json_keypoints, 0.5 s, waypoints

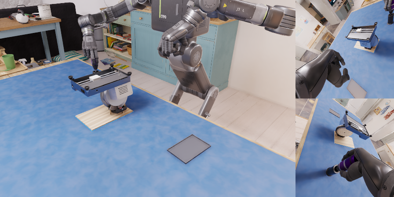R 375 -273 153, -1 1 -100, 50 86 1, 28, tips 13 28 124, 24 71 125, 6 70 125, -10 43 56, -22 41 51. L 400 295 323, 0 0 -100, -82 57 0, 3, tips 18 -33 106, 18 -60 108, 7 -43 74, -10 -40 66, -22 -39 59. Base. Camera 1058 834 621, -62 -62 -49, -71 70 0
{"right": {"points": [376.8, -274.3, 272.8, 363.2, -293.3, 152.7, 387.4, -252.0, 153.0], "thumb": [13.2, 27.6, 124.1], "index": [24.3, 70.5, 125.4], "middle": [6.2, 70.4, 124.6], "ring": [-10.1, 42.9, 55.8], "little": [-21.7, 41.3, 51.1]}, "left": {"points": [400.4, 295.1, 442.6, 390.7, 302.2, 322.6, 409.9, 288.7, 322.6], "thumb": [17.5, -33.4, 106.3], "index": [18.2, -60.5, 107.9], "middle": [6.6, -43.2, 73.7], "ring": [-10.0, -40.3, 66.2], "little": [-21.6, -39.3, 59.5]}, "base": [0.0, 0.0, 0.000]}

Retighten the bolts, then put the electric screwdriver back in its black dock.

{"right": {"points": [376.6, -274.1, 253.3, 367.1, -286.6, 133.2, 383.5, -258.5, 133.4], "thumb": [16.8, 60.6, 111.1], "index": [21.9, 56.7, 122.2], "middle": [5.8, 52.4, 117.0], "ring": [-10.2, 43.0, 55.4], "little": [-21.3, 41.3, 52.1]}, "left": {"points": [400.2, 295.3, 442.7, 390.4, 302.2, 322.7, 409.6, 288.8, 322.7], "thumb": [17.3, -33.3, 106.7], "index": [18.3, -60.0, 107.8], "middle": [5.8, -43.5, 73.6], "ring": [-10.1, -39.9, 65.4], "little": [-21.5, -39.5, 59.9]}, "base": [0.0, -0.2, 0.000]}
